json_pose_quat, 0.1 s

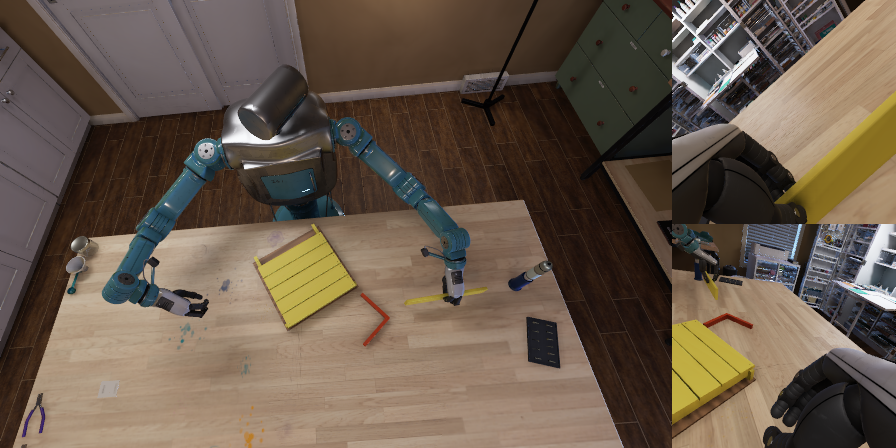R 579 -314 211, -28 33 -90, 78 63 -1, 11, tips 16 37 121, 21 62 123, 4 65 124. L 678 473 91, 9 -1 -100, -100 -1 -9, 5, tips 15 -36 124, 22 -56 126, 5 -57 125. Base. Camera 883 121 1157, -46 2 -89, 17 98 -6
{"right": {"position": [0.579, -0.314, 0.211], "rotation": [0.201, -0.422, -0.879, -0.091], "gripper": 0.011, "thumb": [0.016, 0.037, 0.121], "index": [0.021, 0.062, 0.123], "middle": [0.004, 0.065, 0.124]}, "left": {"position": [0.678, 0.473, 0.091], "rotation": [0.027, -0.708, 0.705, -0.036], "gripper": 0.005, "thumb": [0.015, -0.036, 0.124], "index": [0.022, -0.056, 0.126], "middle": [0.005, -0.057, 0.125]}, "base": [0.000, 0.000, 0.000]}

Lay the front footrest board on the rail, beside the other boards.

{"right": {"position": [0.582, -0.294, 0.221], "rotation": [0.214, -0.406, -0.874, -0.156], "gripper": 0.010, "thumb": [0.016, 0.034, 0.122], "index": [0.021, 0.064, 0.124]}, "left": {"position": [0.674, 0.452, 0.119], "rotation": [0.019, -0.695, 0.715, -0.071], "gripper": 0.000, "thumb": [0.017, -0.056, 0.117], "index": [0.020, -0.043, 0.121], "middle": [0.005, -0.051, 0.123]}}
